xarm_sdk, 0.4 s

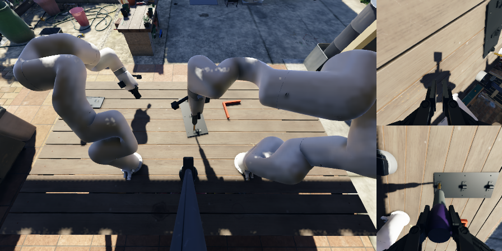R 258 -32 242, 0 1 -100, 98 21 0, 34. L 488 343 96, -42 -41 -81, -31 -77 56, 10. Camera -97 0 788, 46 0 -89, 0 -100 0
right.set_servo_cartesian([257.9, -31.9, 241.8, -179.9, -0.3, 102.4])
right.set_gripper_position(329)
left.set_servo_cartesian([488.1, 343.4, 96.3, 145.5, 11.3, -29.5])
left.set_gripper_position(95)

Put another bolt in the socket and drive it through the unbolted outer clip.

right.set_servo_cartesian([257.9, -31.4, 238.1, -180.0, -0.4, 102.4])
right.set_gripper_position(0)
left.set_servo_cartesian([495.4, 408.9, 96.2, 162.7, 22.1, 8.4])
